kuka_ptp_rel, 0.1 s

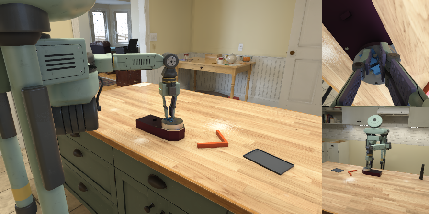R joints -63 101 90 96 79 89 -94, 737 131 862, 0 0 -100, 87 -49 0, 15. Torso joints 621. Base. Camera 0 -513 1222, 69 65 -32, 69 -73 -1

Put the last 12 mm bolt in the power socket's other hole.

GRIP(20.2)
